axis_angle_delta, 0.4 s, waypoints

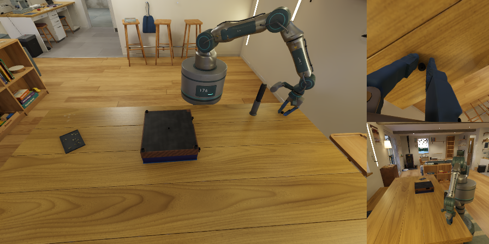R 356 489 776, -14 -14 -98, -69 -69 19, 22. Base. Camera 1202 -250 1467, -74 7 -67, 7 100 2

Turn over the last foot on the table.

position: -0.1 0.1 -0.5
base: 0.0 0.0 0.0
